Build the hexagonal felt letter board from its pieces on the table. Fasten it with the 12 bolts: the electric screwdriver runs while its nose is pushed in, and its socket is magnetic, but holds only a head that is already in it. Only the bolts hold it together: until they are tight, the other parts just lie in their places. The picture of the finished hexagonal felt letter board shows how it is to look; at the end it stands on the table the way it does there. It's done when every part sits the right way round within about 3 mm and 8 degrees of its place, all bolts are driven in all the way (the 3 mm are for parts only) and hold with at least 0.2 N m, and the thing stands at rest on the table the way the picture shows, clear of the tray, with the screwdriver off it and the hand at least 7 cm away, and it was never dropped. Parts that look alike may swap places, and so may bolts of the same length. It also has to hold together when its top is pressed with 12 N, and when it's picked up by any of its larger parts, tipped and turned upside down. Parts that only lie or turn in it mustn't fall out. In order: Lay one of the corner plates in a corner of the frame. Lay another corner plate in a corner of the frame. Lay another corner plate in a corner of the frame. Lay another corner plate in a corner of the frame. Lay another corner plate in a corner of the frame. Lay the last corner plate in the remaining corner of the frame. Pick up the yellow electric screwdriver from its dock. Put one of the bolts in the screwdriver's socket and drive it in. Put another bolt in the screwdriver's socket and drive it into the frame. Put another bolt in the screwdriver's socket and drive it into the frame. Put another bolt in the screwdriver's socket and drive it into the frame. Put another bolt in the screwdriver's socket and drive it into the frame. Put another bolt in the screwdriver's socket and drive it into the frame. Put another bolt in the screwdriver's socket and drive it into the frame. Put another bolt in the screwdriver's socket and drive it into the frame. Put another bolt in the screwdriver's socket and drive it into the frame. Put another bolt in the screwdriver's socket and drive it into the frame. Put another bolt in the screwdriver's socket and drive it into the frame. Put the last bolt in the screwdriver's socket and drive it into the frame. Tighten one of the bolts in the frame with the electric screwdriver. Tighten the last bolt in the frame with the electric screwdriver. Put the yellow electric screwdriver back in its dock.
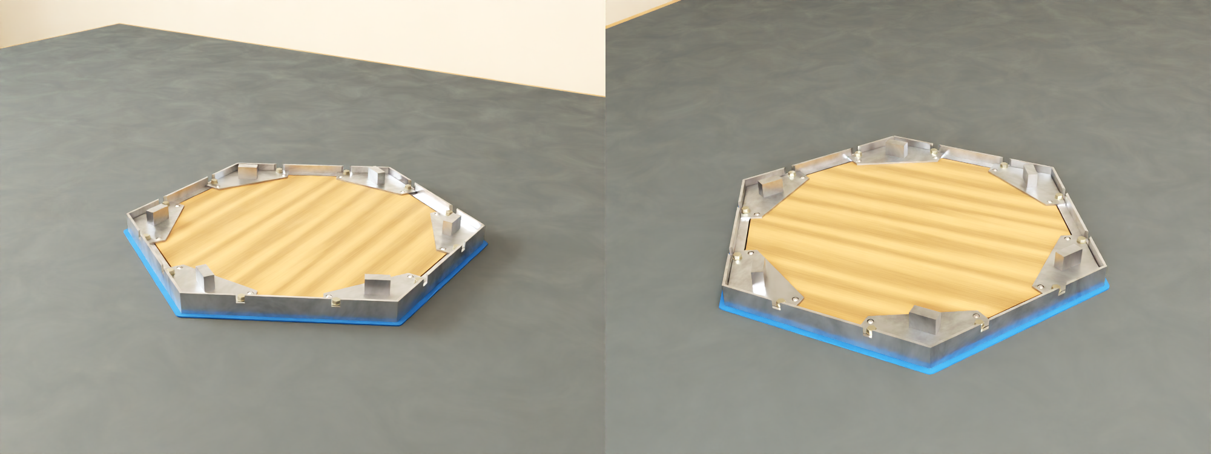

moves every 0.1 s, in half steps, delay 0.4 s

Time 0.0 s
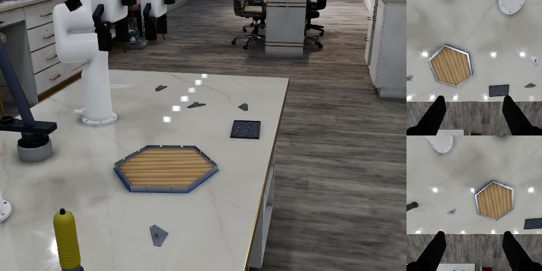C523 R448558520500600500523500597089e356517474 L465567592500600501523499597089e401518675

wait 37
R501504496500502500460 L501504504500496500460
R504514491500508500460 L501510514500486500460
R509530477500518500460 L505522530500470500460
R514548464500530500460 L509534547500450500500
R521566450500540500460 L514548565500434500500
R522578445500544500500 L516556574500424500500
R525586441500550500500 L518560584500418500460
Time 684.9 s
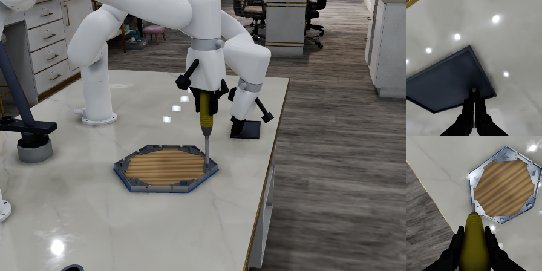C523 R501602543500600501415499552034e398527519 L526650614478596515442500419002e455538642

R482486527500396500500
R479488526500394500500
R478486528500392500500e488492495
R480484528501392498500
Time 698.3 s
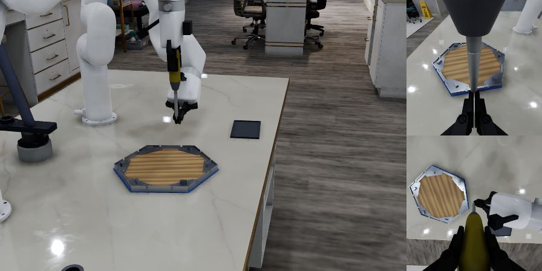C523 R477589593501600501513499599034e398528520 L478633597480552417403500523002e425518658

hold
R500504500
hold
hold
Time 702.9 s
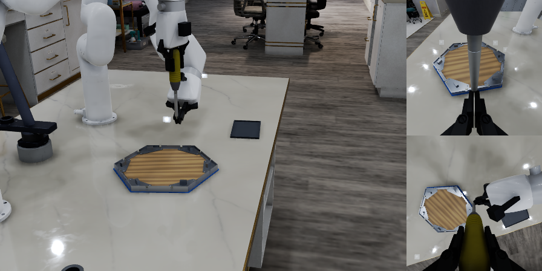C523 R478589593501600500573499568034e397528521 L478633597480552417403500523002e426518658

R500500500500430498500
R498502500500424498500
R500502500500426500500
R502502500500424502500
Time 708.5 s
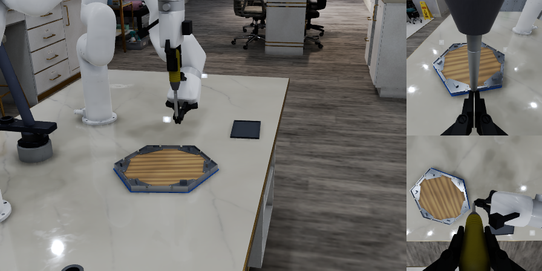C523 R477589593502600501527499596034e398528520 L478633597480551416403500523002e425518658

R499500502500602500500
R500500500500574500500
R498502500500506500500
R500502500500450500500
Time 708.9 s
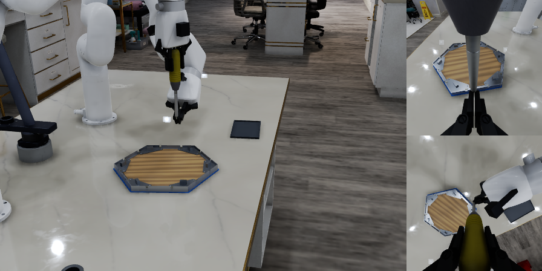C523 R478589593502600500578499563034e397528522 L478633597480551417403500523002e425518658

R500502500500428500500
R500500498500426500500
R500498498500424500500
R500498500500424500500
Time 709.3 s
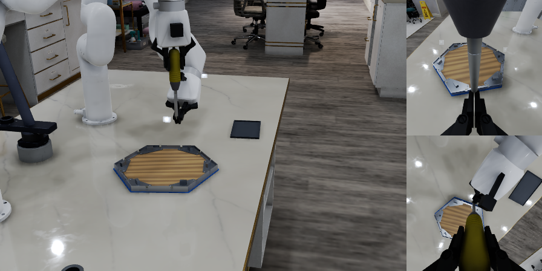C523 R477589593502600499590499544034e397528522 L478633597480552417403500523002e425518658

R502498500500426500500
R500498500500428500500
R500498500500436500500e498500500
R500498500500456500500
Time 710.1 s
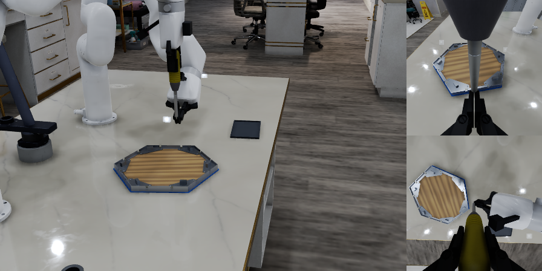C523 R477589593501600501511499599034e398528520 L478633597480551416403500523001e425518658

R500498500500500500500 L500500500
L500500500500500500494
hold
hold
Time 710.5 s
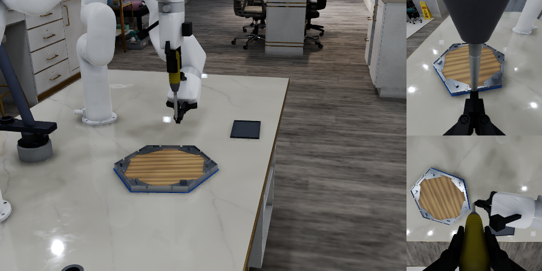C523 R477590593502600500523500597034e398528521 L478633597480551416403500523000e425518658

hold
hold
hold
hold
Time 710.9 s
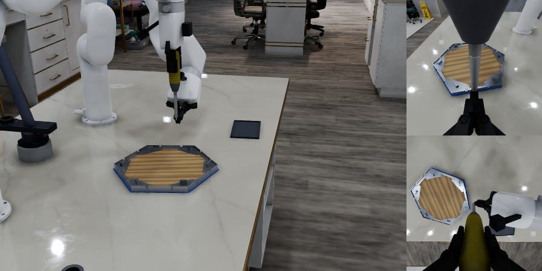C523 R477590593501600500522500597034e398528521 L478633597480551416403500523000e425518658

hold
hold
hold
hold
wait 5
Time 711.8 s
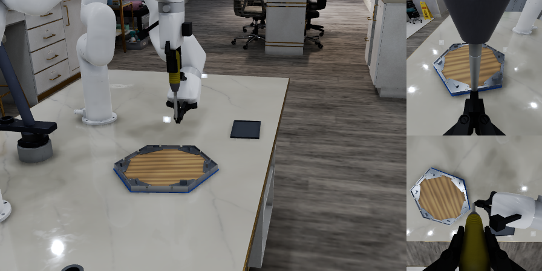C523 R477590593501600500522500597034e398528521 L478633597480551416403500523000e425518658

hold
hold
hold
hold
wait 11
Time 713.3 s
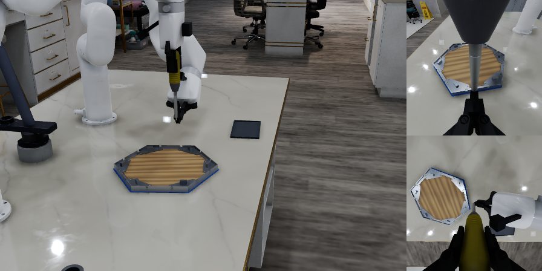C523 R477590593501600500522500597034e398528521 L478633597480551416403500523000e425518658

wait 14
L500500500500500500514
L500500500500500500512
hold
hold
hold
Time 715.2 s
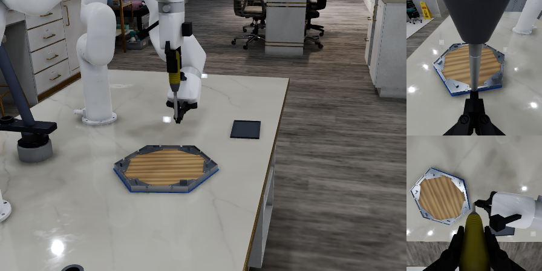C523 R477590593501600500522500597034e398528521 L478633597480551416403500523000e425518658

hold
hold
hold
hold
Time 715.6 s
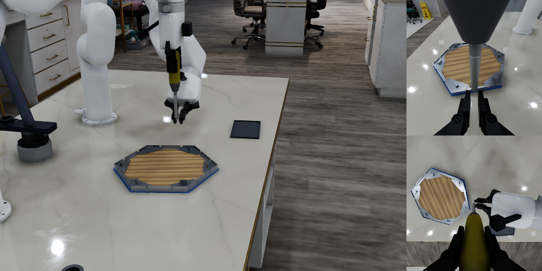C523 R477590593501600500522500597034e398528521 L478633597480551416403500523012e425518658

hold
hold
hold
hold
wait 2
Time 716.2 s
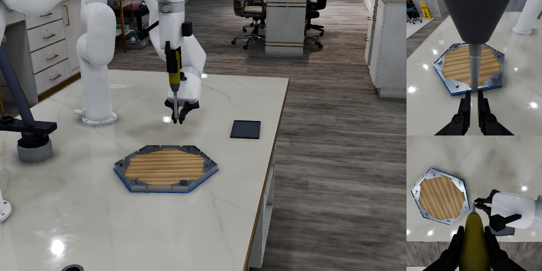C523 R477590593501600500522500597034e398528521 L478633597480551416403500523012e425518658

R499496496 L501500504
R499494486 L503500514
R501492471 L508502531
R512498456500498500500 L514502556
R529510442500494502500 L519498580
R548522433500492502500 L523484593
R561528428500490500500 L522470598
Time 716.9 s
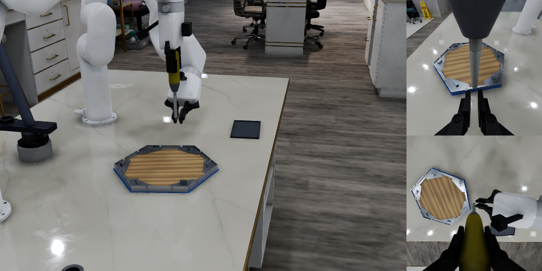C523 R477590592501600500522500597034e397527520 L478633598480551416403500523012e425518658

R567534430500490500500 L524458597
R568536432502490500500 L519456586500502500500
R566538433500490500500 L517460572
R558534443500492500500 L512470549
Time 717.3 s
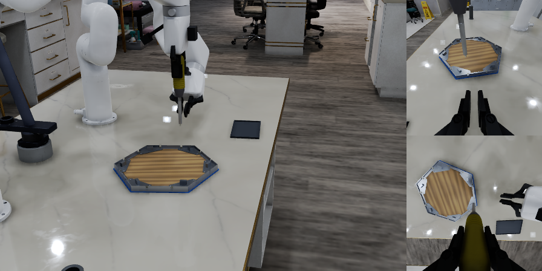C523 R484592578501600500518499598034e398526515 L482631616481551416403500522012e425518662

R540540460500494500500 L508480533
R520540472 L505490519
R509530487 L502496508
R502518493
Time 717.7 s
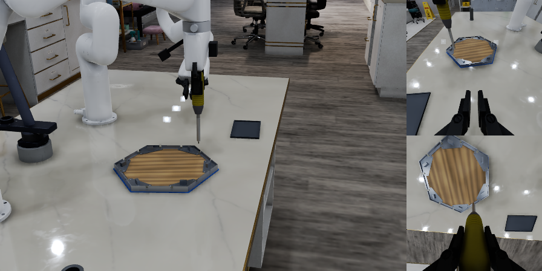C523 R497600565501600501511499599034e404528513 L486623632481552417403501523012e423518664

hold
hold
hold
hold
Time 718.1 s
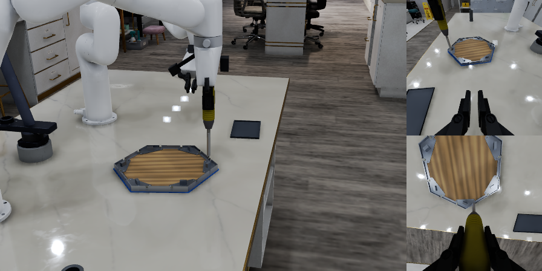C523 R503608559500600501509499600034e408531512 L487621637481552417403500523012e423518665

hold
hold
hold
hold
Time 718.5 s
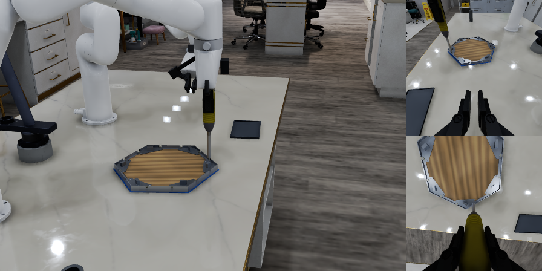C523 R503609559501600501509499600034e408531512 L487621637480551417403500523012e423518665

R500500502
hold
R499502502
hold
R500502500
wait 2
R500500498
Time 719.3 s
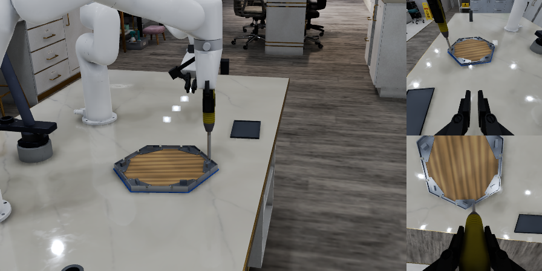C523 R502609559501600501509499600034e408531512 L487621637480551417403500523012e423518665

hold
hold
hold
hold
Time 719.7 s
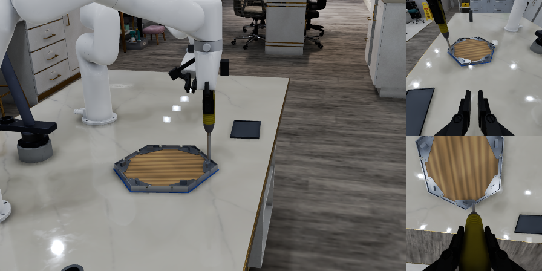C523 R503610559501600501509499600034e408531512 L487621637480551417403500523012e423518665

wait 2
R500502500
R500504500
R500506500
R498502500
hold
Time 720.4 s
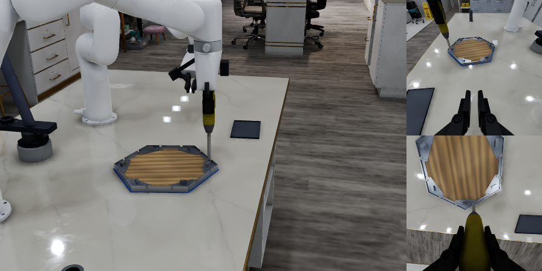C523 R502610559501600501509499600034e408531512 L487621637480551417403500523012e423518665

R498502499500498500500
hold
hold
hold
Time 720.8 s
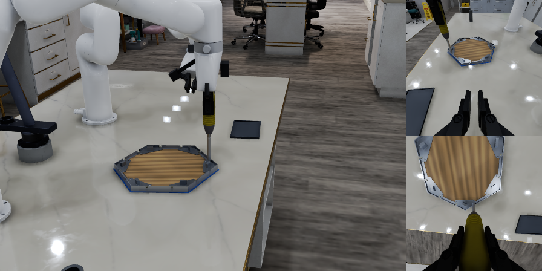C523 R503611559501600501509499600034e408531512 L487621637480551417403500523012e423518665

hold
R498506500
R498508500
R500512500499500502500
R500512498
R498512499
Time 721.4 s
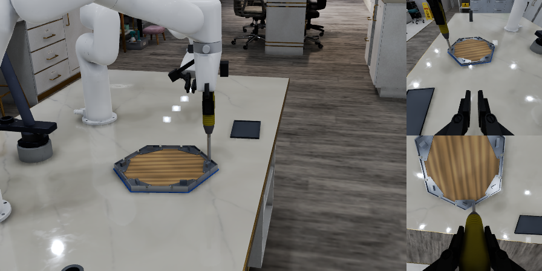C523 R502611559501600501508499600034e407531512 L487621637480551417403500523012e423518665

hold
hold
hold
R498510499
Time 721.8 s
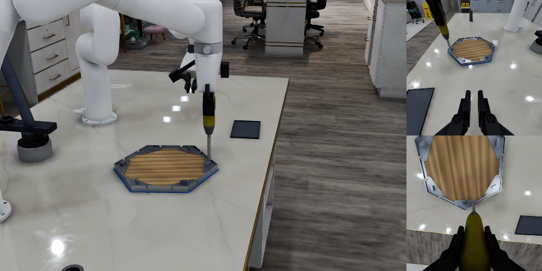C523 R502611559501600501508499600034e408531512 L487620637480551417403500523012e423518665

hold
R500510498
hold
hold
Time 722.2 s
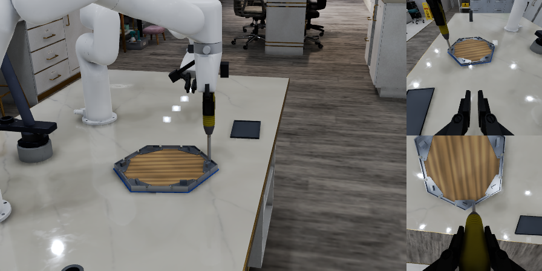C523 R502611559501600501508499600034e408531512 L487620637480551417403500523012e423518665

R498510499
hold
hold
R498510499
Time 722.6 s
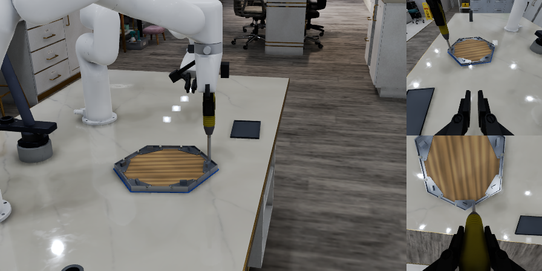C523 R503611559500600501508499600034e408531512 L487620637480551417403500523012e423518665

hold
hold
R498510499
hold
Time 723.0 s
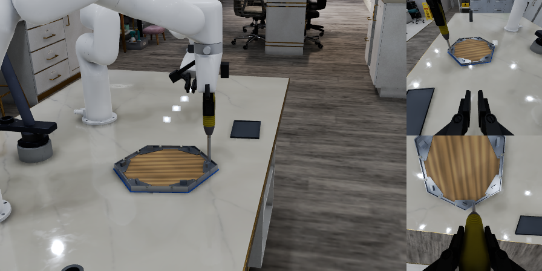C523 R503611559501600501508499600034e408531512 L487620637480551417403500523012e423518665

R497512497
hold
hold
R498510499
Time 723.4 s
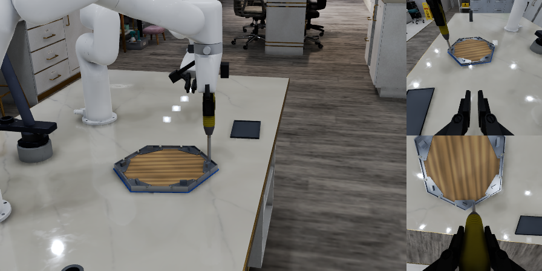C523 R503612559501600501508499600034e408531512 L487620637480551417403500523012e423518665

hold
hold
R497508497
R497502497
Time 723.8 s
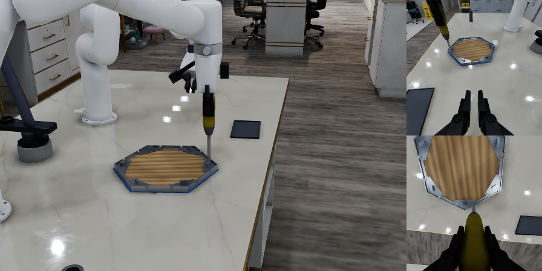C523 R502612559501600501508499600034e408531512 L487620637480551417403500523012e423518665

R500496498500500500500
R500496498
R500496500
hold
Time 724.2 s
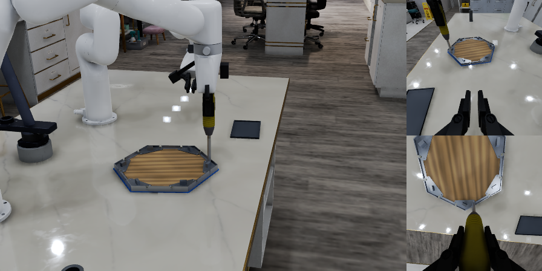C523 R502612559501600501508499600034e408531512 L487620637480551417403500523012e423518665

hold
hold
hold
hold
